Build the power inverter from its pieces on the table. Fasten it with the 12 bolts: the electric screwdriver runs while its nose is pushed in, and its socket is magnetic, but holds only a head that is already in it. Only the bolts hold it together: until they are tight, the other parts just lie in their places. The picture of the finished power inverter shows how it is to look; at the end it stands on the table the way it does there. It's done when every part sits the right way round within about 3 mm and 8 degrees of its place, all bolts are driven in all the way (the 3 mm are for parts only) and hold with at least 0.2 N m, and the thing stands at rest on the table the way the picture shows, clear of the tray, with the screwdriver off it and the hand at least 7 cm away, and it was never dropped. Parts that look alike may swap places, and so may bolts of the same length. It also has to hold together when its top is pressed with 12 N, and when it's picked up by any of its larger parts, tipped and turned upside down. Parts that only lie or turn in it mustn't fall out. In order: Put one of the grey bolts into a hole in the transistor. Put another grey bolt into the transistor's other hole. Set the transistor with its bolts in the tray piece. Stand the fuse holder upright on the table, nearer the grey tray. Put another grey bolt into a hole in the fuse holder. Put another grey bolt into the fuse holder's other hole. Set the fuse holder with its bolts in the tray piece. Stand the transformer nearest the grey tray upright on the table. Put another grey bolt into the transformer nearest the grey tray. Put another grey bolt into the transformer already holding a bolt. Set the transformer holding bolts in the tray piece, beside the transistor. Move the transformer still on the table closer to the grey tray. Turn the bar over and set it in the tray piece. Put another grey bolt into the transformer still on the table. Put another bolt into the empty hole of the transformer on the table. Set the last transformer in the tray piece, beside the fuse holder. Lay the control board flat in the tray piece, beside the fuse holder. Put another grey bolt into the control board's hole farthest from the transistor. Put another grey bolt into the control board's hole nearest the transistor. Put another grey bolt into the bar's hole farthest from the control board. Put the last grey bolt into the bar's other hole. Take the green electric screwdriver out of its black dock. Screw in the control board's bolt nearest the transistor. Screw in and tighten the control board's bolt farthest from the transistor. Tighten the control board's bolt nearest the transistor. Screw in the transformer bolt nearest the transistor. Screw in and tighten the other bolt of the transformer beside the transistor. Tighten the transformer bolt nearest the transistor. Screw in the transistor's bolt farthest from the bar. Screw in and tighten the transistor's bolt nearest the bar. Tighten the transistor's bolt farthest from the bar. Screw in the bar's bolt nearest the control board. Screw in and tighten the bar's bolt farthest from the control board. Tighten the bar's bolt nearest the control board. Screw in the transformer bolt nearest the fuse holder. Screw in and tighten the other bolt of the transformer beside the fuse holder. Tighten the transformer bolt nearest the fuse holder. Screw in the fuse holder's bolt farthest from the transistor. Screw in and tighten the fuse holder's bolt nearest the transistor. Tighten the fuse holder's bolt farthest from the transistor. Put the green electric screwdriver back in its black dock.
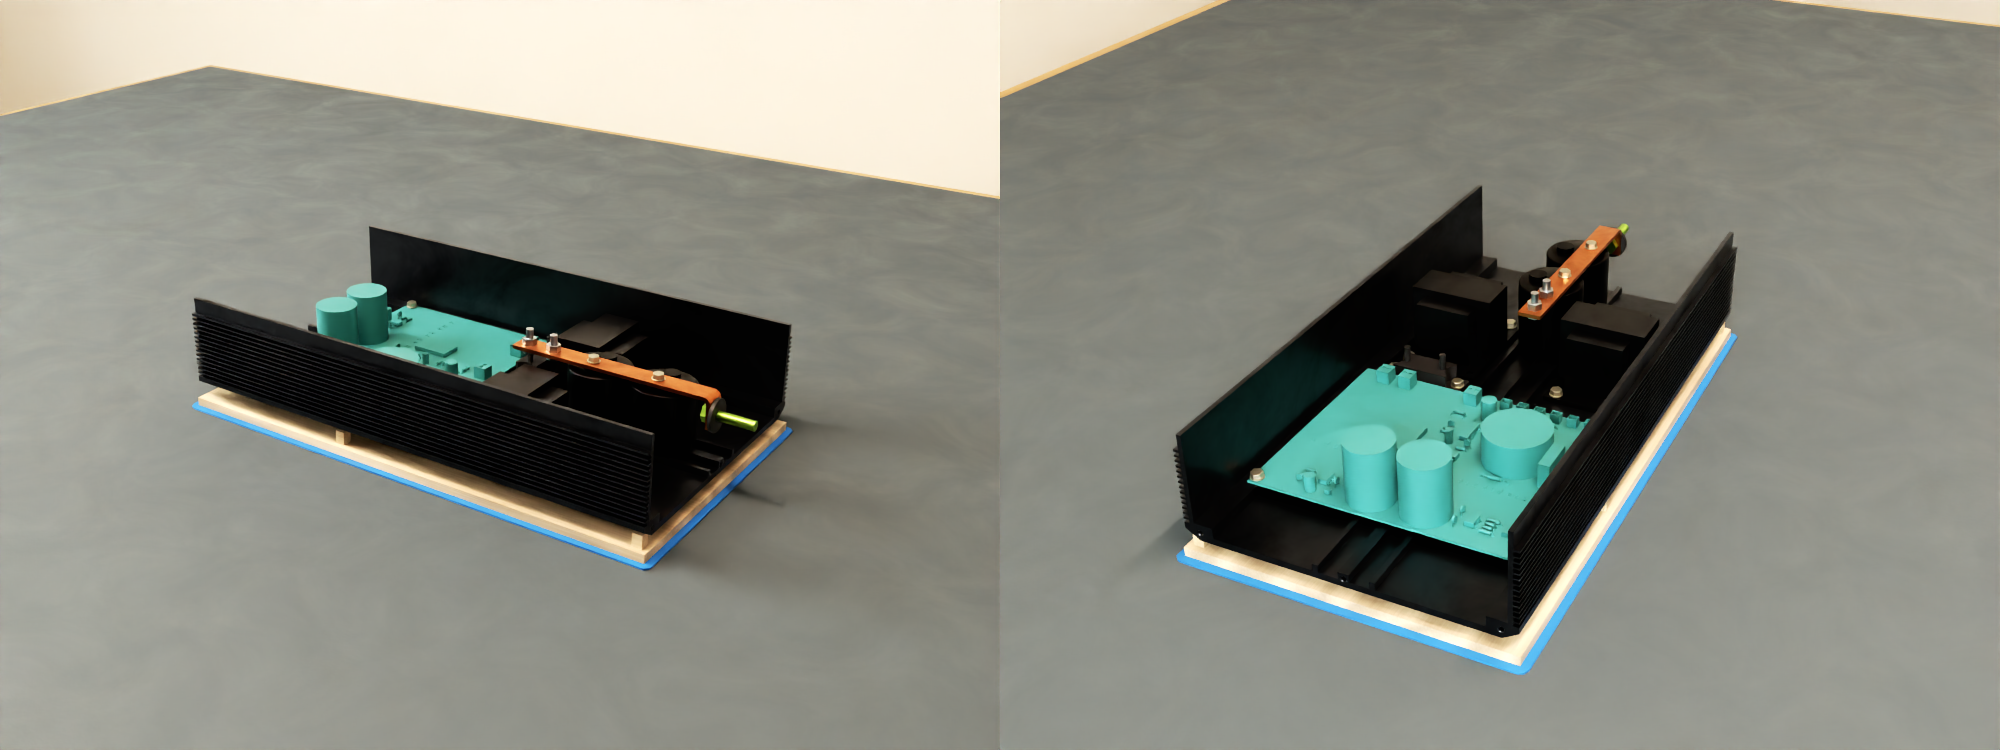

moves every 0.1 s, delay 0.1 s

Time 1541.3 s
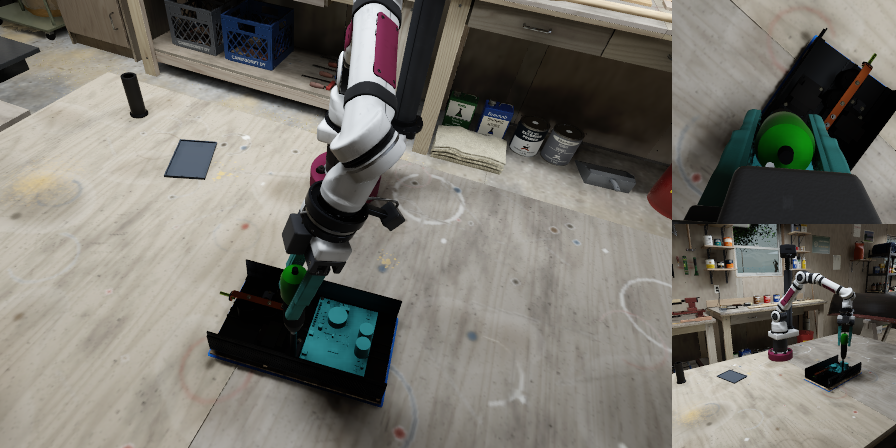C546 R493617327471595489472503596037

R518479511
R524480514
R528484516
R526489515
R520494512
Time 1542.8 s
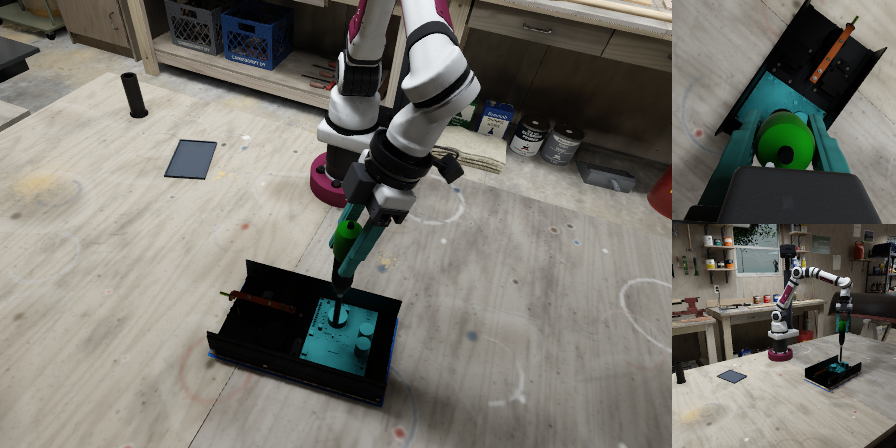C546 R509607336471595489472503596037

hold
hold
hold
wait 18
R499499500
R494501500
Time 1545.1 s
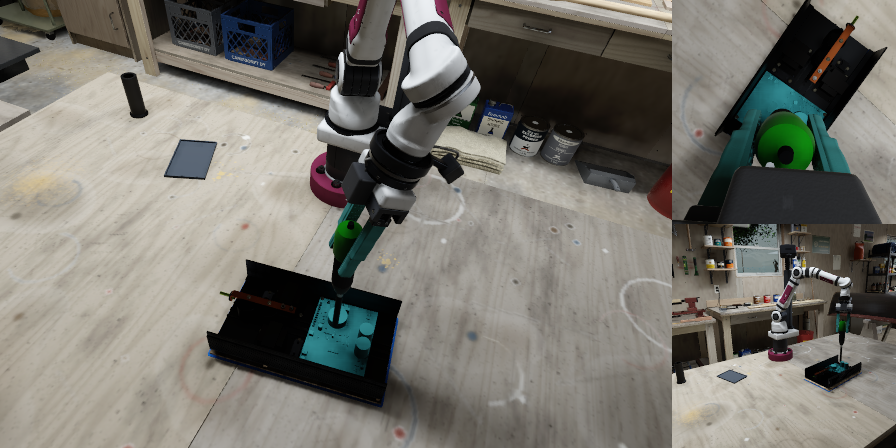C546 R509607336471595489472503596037

R487504500
R478508500500500499500
R473511500
R472515500499500498500
R475517501499500498500
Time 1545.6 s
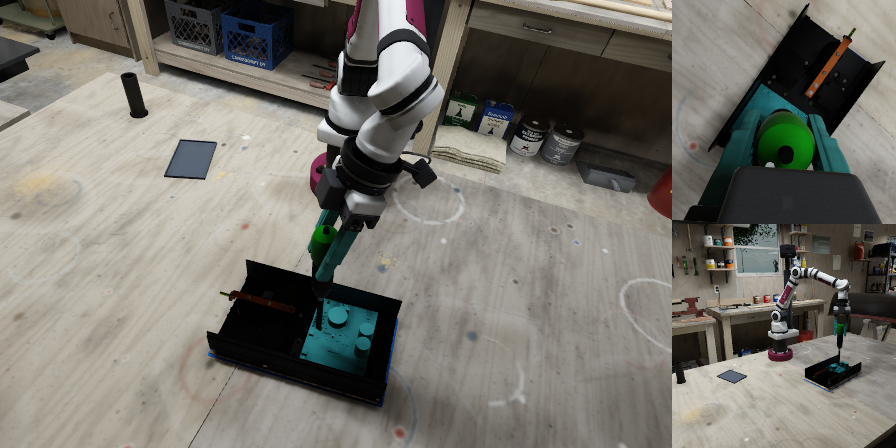C546 R499611336472595489472503596037

R483516501499500497500
R490511501
R495508501500500498500
R499505501
R500503501
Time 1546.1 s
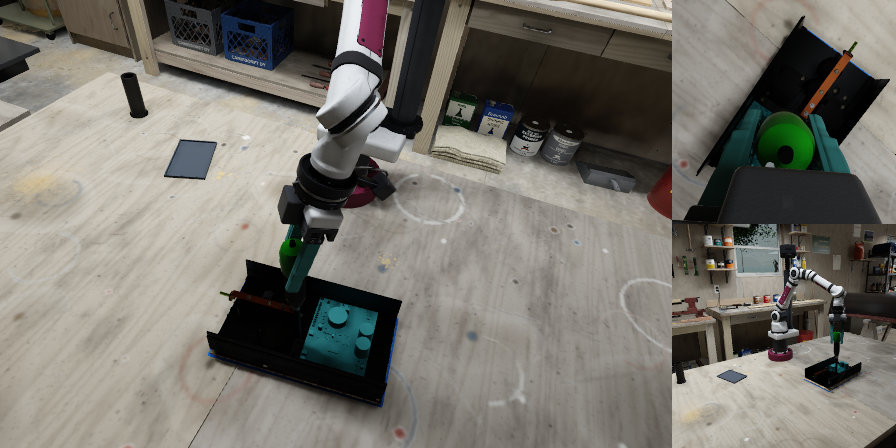C546 R492618337477596487472506596037

R500501500
hold
hold
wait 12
R500500500
R500501500
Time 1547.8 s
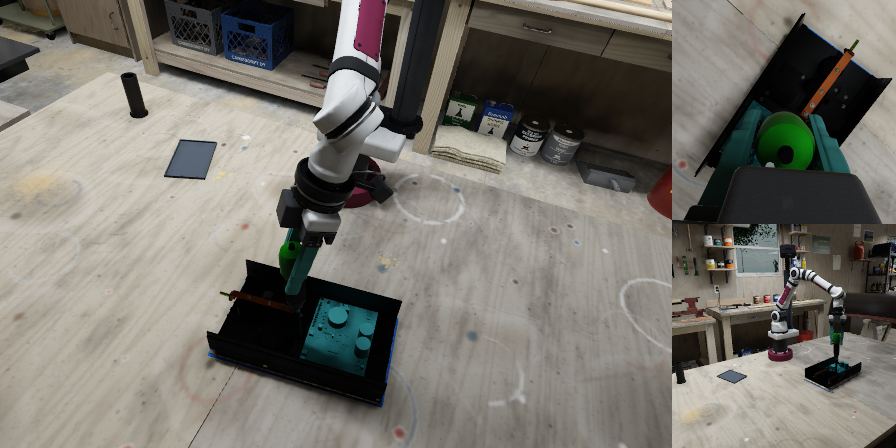C546 R492619337477596487472506596037

hold
R501500500
R501501500
R500502500
R500501500
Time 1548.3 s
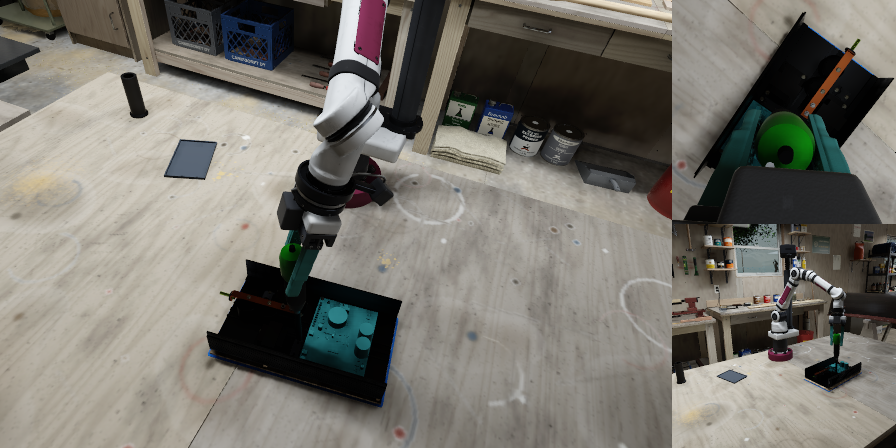C546 R492620337477596487472506596037

R500502500
R500503500
R500504500
R501503500500500501500
R503502499500500502500
R504502499501500503500
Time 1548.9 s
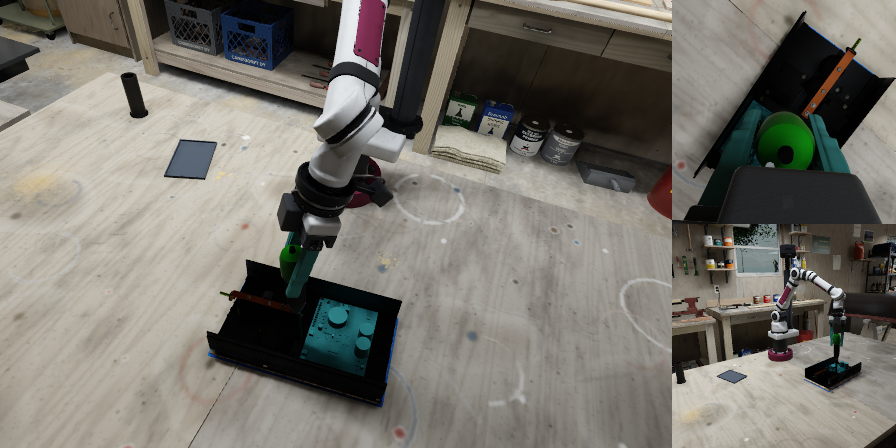C546 R493621337476596487472506596037

R504501499501500503500
R504501499501500502500
R504502499501500502500
R503502499500500502500
R502503500
